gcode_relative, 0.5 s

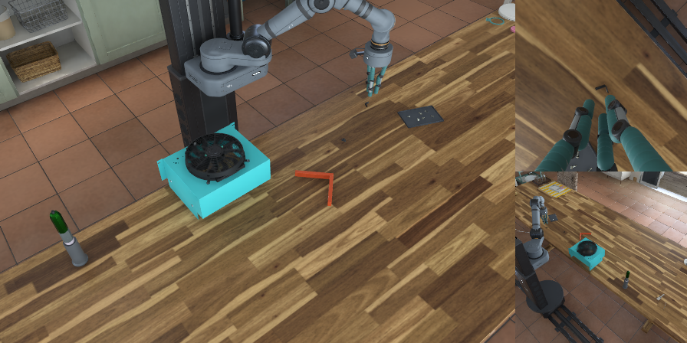R 475 432 75, 0 0 -100, -100 9 0, 20. Base. Camera 1433 -791 1205, -57 39 -72, 60 80 -4

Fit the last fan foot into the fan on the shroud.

G91 G1 X-6.1 Y5.5 Z-20.5 A-0.3 B0.1 C29.6 S20.0
